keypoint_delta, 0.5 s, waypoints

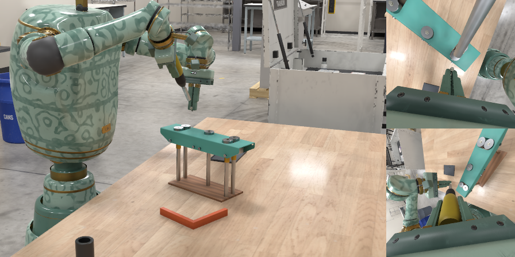R -49 253 1593, 24 71 67, 1 68 -73, 34. L 2 401 1748, -8 98 -16, -96 -3 29, 3. Base. Camera 635, 0 26 97, 100 -1 0

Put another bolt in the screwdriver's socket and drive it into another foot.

R500499500499506493499492507 L490484488506499489496498490 B500500500
